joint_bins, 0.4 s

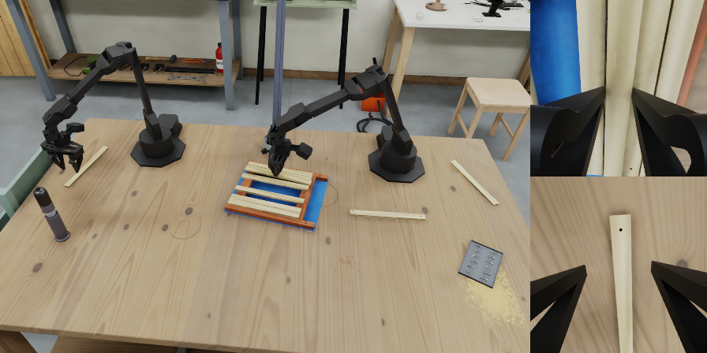R joints -52 3 120 0 57 140, 260 -727 58, 0 1 -100, -21 -98 -1, 56. L joints 72 27 86 0 66 -29, 203 21 50, 0 -3 -100, -98 19 -1, 21. Camera 1300 84 1005, -74 -7 -66, -10 100 0

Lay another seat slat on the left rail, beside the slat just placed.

128 128 128 128 128 128 213 128 132 128 127 128 129 63
